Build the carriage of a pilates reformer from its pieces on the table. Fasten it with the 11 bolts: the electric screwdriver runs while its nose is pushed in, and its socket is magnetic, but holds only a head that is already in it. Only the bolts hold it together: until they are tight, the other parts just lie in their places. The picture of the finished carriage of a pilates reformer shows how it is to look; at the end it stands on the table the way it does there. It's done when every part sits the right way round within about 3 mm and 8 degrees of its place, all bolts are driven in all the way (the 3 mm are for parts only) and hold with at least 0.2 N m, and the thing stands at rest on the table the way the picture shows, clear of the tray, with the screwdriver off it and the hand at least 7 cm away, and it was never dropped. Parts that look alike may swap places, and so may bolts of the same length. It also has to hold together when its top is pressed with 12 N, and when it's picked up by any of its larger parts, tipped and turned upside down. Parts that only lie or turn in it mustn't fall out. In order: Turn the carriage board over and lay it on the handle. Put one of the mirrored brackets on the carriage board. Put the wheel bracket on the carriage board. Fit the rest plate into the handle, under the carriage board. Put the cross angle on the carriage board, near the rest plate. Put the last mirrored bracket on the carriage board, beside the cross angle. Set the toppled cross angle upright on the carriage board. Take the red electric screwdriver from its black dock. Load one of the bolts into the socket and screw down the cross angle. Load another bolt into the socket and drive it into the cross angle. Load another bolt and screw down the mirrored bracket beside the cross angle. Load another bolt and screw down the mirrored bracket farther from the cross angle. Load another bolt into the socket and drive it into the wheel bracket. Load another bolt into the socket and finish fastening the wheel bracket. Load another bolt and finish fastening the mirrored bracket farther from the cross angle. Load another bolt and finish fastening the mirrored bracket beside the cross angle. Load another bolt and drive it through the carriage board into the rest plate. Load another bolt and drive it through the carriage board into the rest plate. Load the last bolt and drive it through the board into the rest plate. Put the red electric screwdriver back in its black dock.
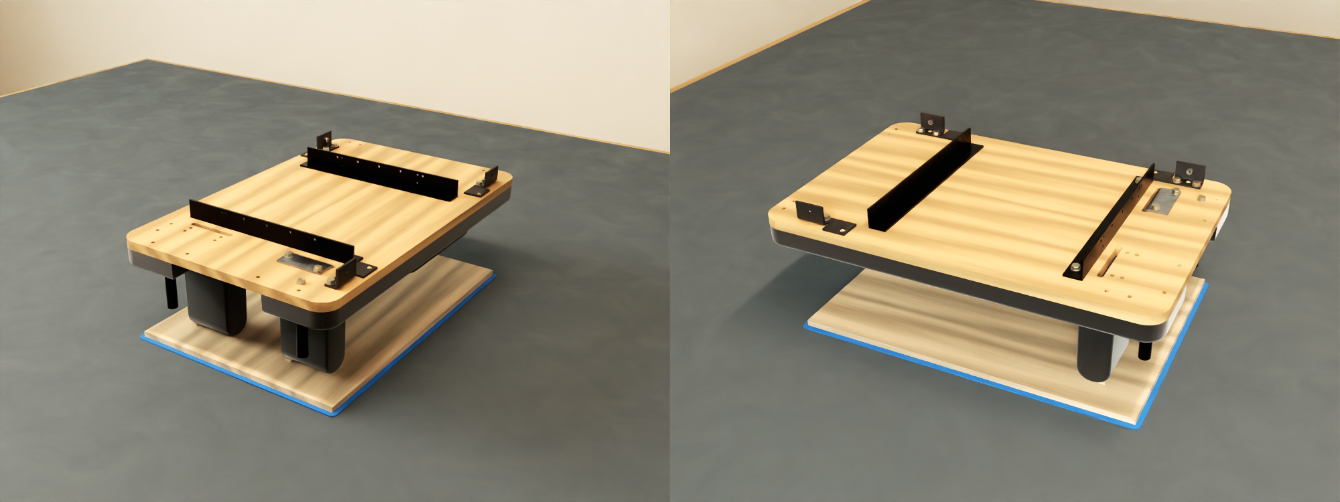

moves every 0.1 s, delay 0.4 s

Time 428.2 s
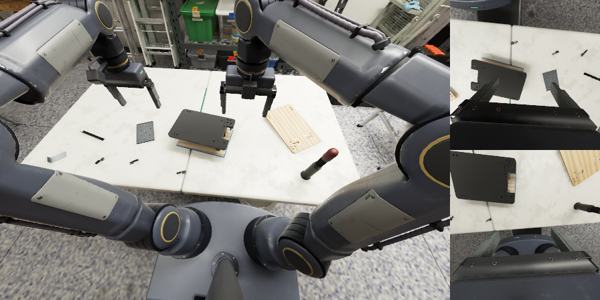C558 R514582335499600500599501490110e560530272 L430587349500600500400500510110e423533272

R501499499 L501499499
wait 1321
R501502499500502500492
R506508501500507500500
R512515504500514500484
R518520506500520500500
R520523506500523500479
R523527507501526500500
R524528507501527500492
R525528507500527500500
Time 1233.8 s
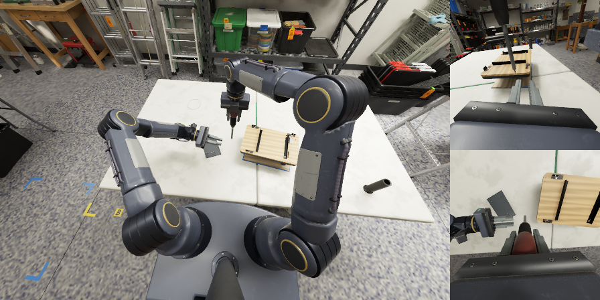C558 R510628371499600499599501490035e546548304 L494668366596522481475525406016e411596332

R534501529 L494511508528523506500
R530501526 L494510508527524506500
R526504521 L494510509527526506500
R519508515 L495511510526527505500
R511510509 L495511509525527505500
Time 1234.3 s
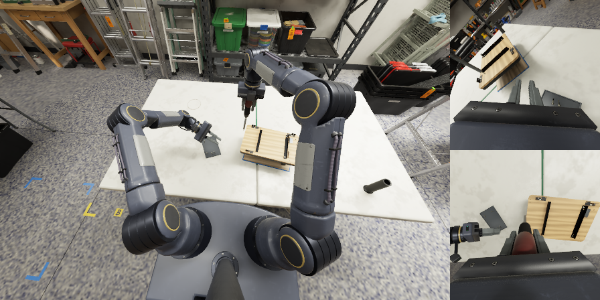C558 R526628386499600499599501490035e551557314 L491673370582548469444559442016e419593335

R504508504 L494510509524527505500
R501504500 L493509510523529505500
L493509510522530505500
L493510510521531505500
L494509511520530506500
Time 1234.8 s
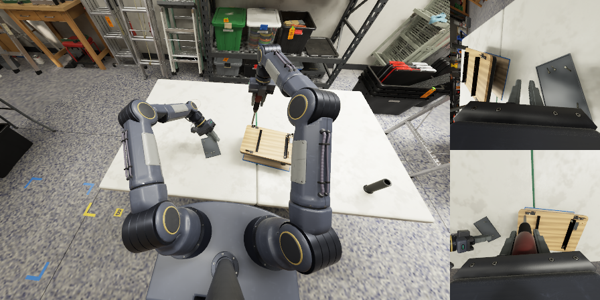C558 R539632398499600499599501490035e553567321 L487680376558573465425565512016e428591338

R500498499 L494509511519531506500
L494508511518532506503
L493508510517533507500
L494508510516533508496
L494507511515532508500
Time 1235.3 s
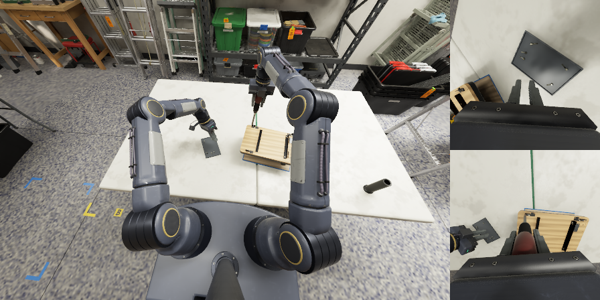C558 R539634399499600499599501490035e553568321 L484685381536589471442545567016e435589339

L495506511513531508500
L495504510511525507500
L497503507508518505500
L498501503504509502500
hold
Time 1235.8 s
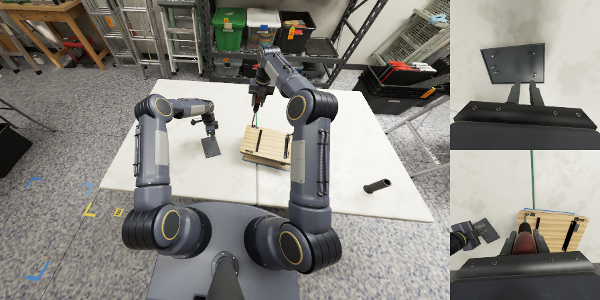C558 R539634399499600499599501490035e553568321 L481690388511599487490514599018e442587339

hold
hold
hold
hold
hold
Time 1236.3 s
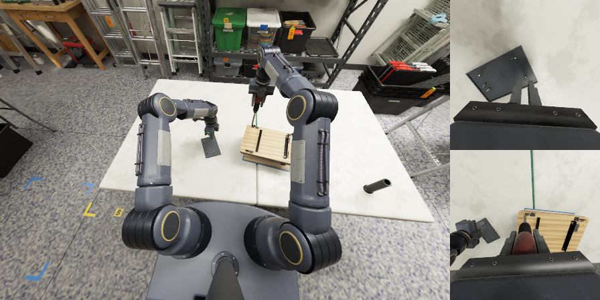C558 R539634399499600499599501490035e553568321 L479692392500600500524500597012e445586339

hold
hold
hold
hold
hold
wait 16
